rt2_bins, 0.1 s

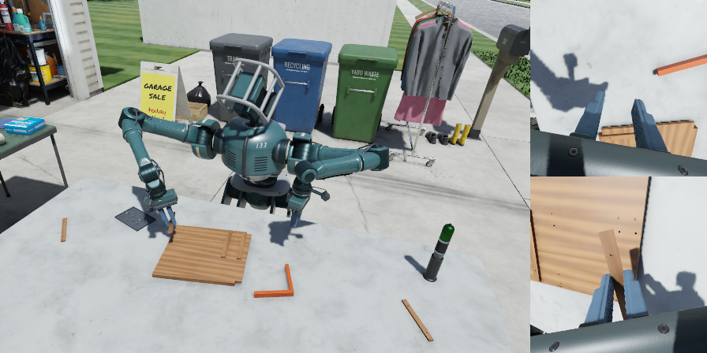R 437 -197 95, 1 31 -95, 44 -85 -27, 14. L 353 263 153, 0 -7 -100, 99 -16 1, 34. Base. Camera 1360 396 930, -83 -21 -51, -27 96 4

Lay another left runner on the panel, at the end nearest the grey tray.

0 131 120 125 114 130 115 254 128 129 128 132 128 128 176 128 128 128
